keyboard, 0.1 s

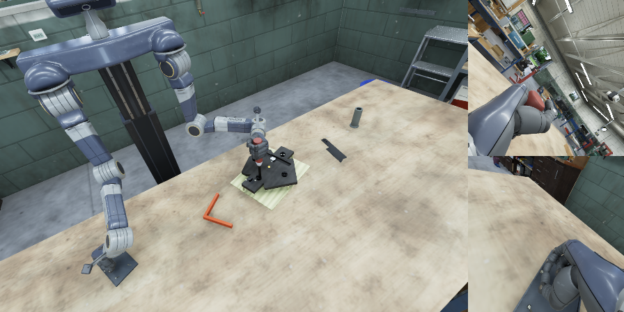R -579 821 319, -14 96 -26, -90 -2 44, 0, tips 18 39 105, 20 52 107, 6 45 63, -11 43 56, -22 42 51. L -22 564 617, -69 -14 -71, -73 9 68, 0, tips 36 -63 102, 20 -35 72, 6 -34 71, -9 -31 65, -21 -30 63. Base. Camera 829, -8 68 73, 99 12 0

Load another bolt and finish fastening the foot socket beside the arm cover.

-
